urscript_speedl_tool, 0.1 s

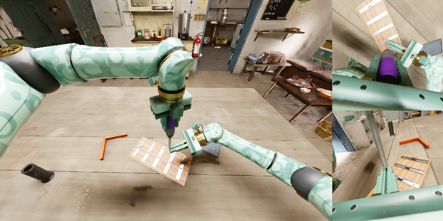R 25 471 247, -93 28 -23, -24 0 97, 2. L 14 296 244, 1 100 -1, 91 0 41, 33. Base. Camera 1342, 0 68 73, 100 0 0

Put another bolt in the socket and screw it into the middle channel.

speedl(in_tool([0.022, -0.004, -0.007, 0.00, 0.00, 0.00]), a=5) # right
rq_move(246) # right
speedl(in_tool([0.000, 0.000, 0.000, 0.00, 0.00, 0.00]), a=5) # left
rq_move(201) # left
set_base([0.000, 0.000, 0.00])
